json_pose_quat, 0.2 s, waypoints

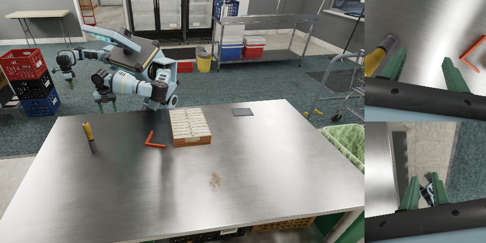R 410 -369 941, 1 -1 -100, -49 -87 0, 22. L 497 194 1000, 0 0 -100, -76 65 0, 62. Base. Camera 1065 1147 1681, -64 -48 -60, -60 80 0
{"right": {"position": [0.410, -0.369, 0.941], "rotation": [0.004, 0.968, -0.252, 0.008], "gripper": 0.022}, "left": {"position": [0.497, 0.194, 1.000], "rotation": [0.002, 0.416, -0.909, 0.000], "gripper": 0.062}, "base": [0.000, 0.000, 0.000]}

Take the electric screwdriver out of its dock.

{"right": {"position": [0.409, -0.369, 0.939], "rotation": [0.004, 0.968, -0.252, 0.007]}, "left": {"position": [0.524, 0.168, 1.014], "rotation": [0.002, 0.263, -0.965, 0.001], "gripper": 0.069}}
